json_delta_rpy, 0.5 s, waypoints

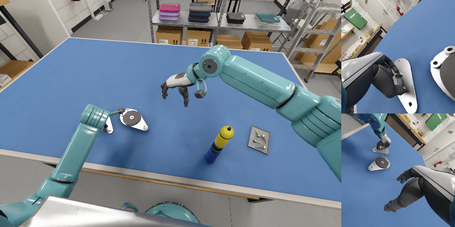R 534 51 892, 1 0 -100, 34 94 0, 80, tips 16 1 126, 21 95 126, 4 97 125. L 453 382 766, 7 10 -99, -56 -82 -12, 10, tips 18 -29 106, 18 -65 108, 6 -43 74. Base. Head 9 53. Camera 163 12 1298, 59 10 -80, 16 -99 0

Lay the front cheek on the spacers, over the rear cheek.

{"right": {"rotation": {"roll": -0.1, "pitch": 0.0, "yaw": 0.0}, "grip": 0.84, "thumb": {"thumb_x": -0.1, "thumb_y": 0.0, "thumb_z": 0.0}, "middle": {"middle_x": 0.0, "middle_y": 0.5, "middle_z": 0.0}}, "left": {"position": {"x": -0.1, "y": -0.8, "z": -5.5}, "grip": 0.03, "thumb": {"thumb_x": -0.3, "thumb_y": -4.9, "thumb_z": 0.1}, "index": {"index_x": 0.0, "index_y": 5.0, "index_z": 0.0}, "middle": {"middle_x": -0.8, "middle_y": -0.1, "middle_z": -0.2}}}
